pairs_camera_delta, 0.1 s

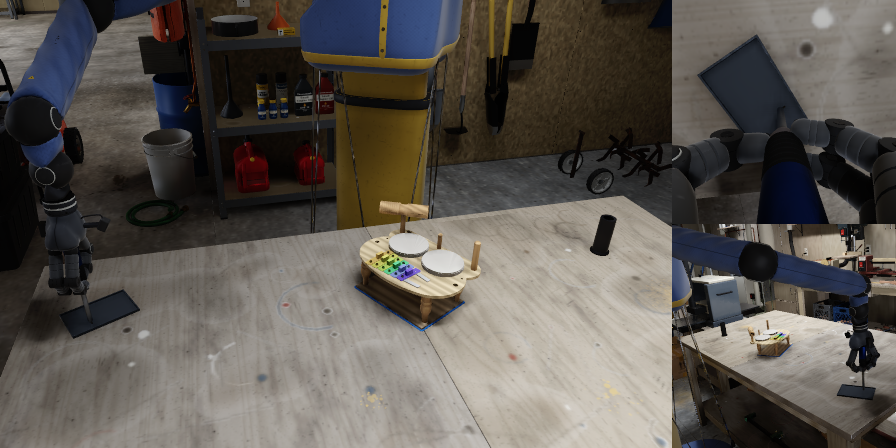R -543 131 1160, 0 89 45, 9 45 -89, 11, tips 0 -20 157, 15 14 159, -15 14 159. Base. Camera 793, 0 -87 -50

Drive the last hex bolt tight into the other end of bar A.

position x=-6 y=+3 z=-5 rotation rx=+0.0 ry=+10.4 rz=+5.9 grip=-11 thumb thumb_x=+0 thumb_y=+15 thumb_z=-9 index index_x=+0 index_y=-13 index_z=-8 middle middle_x=+0 middle_y=-11 middle_z=-5 | base forward=+0 left=+0 turn_left=+0.0
